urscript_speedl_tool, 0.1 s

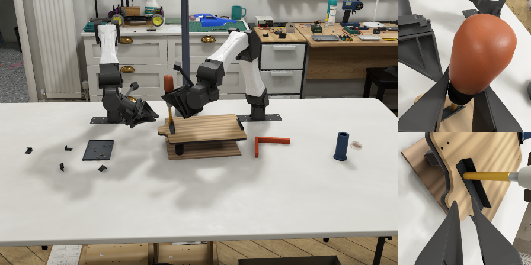R -158 714 1570, 82 58 2, 57 -81 -12, 17. L -113 632 1579, -76 46 45, 48 -6 87, 30. Camera 835, 0 44 90, 100 0 0

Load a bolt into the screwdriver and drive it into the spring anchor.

speedl(in_tool([0.001, -0.003, -0.003, 0.00, 0.00, 0.00]), a=5) # right
rq_move(198) # right
speedl(in_tool([0.011, -0.001, -0.012, 0.01, 0.05, 0.00]), a=5) # left
rq_move(190) # left
